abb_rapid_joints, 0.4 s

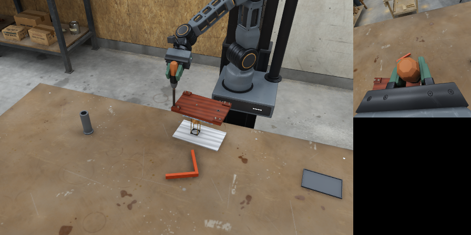R joints 45 -7 129 83 39 -107, 438 -214 338, 88 0 -48, 0 -100 0, 29. Torso joints 460. Base. Camera 1387 123 979, -72 -24 -65, -32 95 0
MoveAbsJ [45.1,-6.8,129.3,83.4,38.6,-107.3], vmax, fine, tool0;
g_MoveTo 29.2;
Set_torso [459.6];
Set_base [0.0,0.0,0.0];

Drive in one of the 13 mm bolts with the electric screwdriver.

MoveAbsJ [45.0,-6.5,129.3,83.3,38.5,-107.3], vmax, fine, tool0;
g_MoveTo 0.0;
Set_base [0.1,0.0,0.0];
